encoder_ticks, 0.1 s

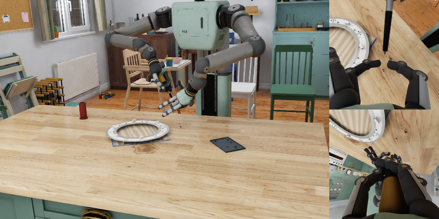R joints 65 43 -85 123 -37 -28 -30, 486 32 194, 36 64 -68, -93 20 -31, 21, tips 0 -2 143, 23 -8 141, 0 37 147, -23 -9 141. L joints 62 42 -79 81 -67 24 105, 499 118 97, -24 -66 -72, -94 34 0, 12, tips 0 16 128, 23 -103 129, 0 -14 130, -23 -103 129. Torso joints 769. Base. Camera 1987 1095 622, -78 -56 -28, -57 82 -4
2792,2540,1078,3445,1626,1734,1708,21,0,-2,143,23,-8,141,0,37,147,-23,-9,141,2756,2528,1153,2968,1283,2323,3246,12,0,16,128,23,-103,129,0,-14,130,-23,-103,129,769,0,0,2048

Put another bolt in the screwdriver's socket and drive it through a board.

2793,2542,1079,3447,1623,1736,1711,6,0,11,136,23,-8,140,0,8,138,-23,-8,141,2755,2529,1149,2960,1284,2322,3236,12,0,16,128,23,-102,129,0,-14,130,-23,-102,129,770,0,0,2048
